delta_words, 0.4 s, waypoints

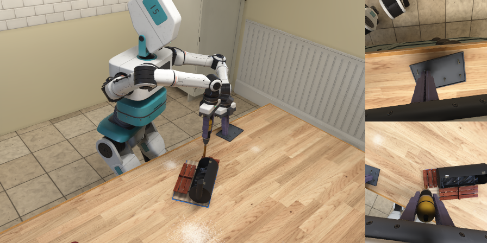R 166 898 1272, 1 100 0, -48 0 -88, 36. L 301 1077 1535, 12 99 -12, 72 0 70, 2. Base. Camera 1094, 3 55 83, 100 -6 0

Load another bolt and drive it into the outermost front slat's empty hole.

R right 4 down 1 tipaway 0 close 10 L down 3 tipaway 0 close 1 B500500500
